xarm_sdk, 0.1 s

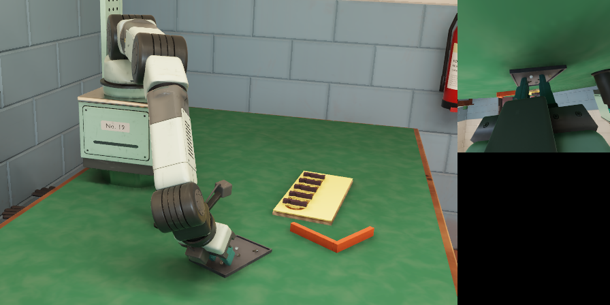R 347 -419 23, 17 69 -71, -97 24 0, 24. Camera 577 -1385 552, -21 93 -31, 97 24 4
arm.set_servo_cartesian([346.6, -419.5, 23.1, 179.9, 45.1, -103.8])
arm.set_gripper_position(217)

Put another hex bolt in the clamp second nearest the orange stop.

arm.set_servo_cartesian([348.6, -419.4, 23.1, 179.8, 45.1, -103.8])
